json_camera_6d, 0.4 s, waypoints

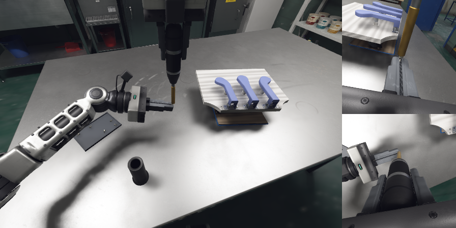R 6 -141 357, 0 67 74, 100 -3 2, 37. L -6 -24 483, 98 9 20, 7 74 -67, 2. Base. Head -4 48. Camera 1221, 0 -67 -74
{"right": {"position": [0.006, -0.141, 0.357], "rotation": [-0.033, -0.744, 0.668, 0.999, -0.028, 0.019], "gripper": 0.037}, "left": {"position": [-0.006, -0.024, 0.483], "rotation": [0.206, -0.665, -0.718, 0.070, 0.742, -0.667], "gripper": 0.002}, "base": [0.000, 0.000, 0.000], "head": [-0.071, 0.838]}

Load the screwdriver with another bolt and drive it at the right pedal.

{"right": {"position": [0.006, -0.133, 0.366], "rotation": [-0.034, -0.743, 0.668, 0.999, -0.028, 0.019], "gripper": 0.027}, "left": {"position": [-0.006, -0.024, 0.482], "rotation": [0.205, -0.665, -0.718, 0.070, 0.742, -0.667], "gripper": 0.000}, "base": [0.000, 0.000, 0.000], "head": [-0.073, 0.838]}
